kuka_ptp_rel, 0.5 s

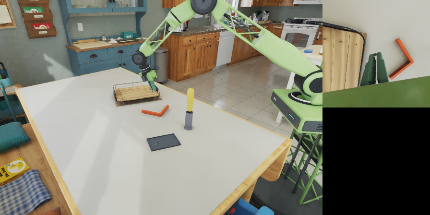R joints 8 54 81 -7 63 125, 912 -149 96, -33 -7 -94, -75 63 21, 6. Torso joints 634. Base. Camera 725 1042 600, 10 -88 -47, -99 -12 -1

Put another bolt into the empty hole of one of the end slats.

PTP_REL {A1 1.15, A2 1.28, A3 -0.07, A4 -10.55, A5 -5.04, A6 15.11}
GRIP(4.3)
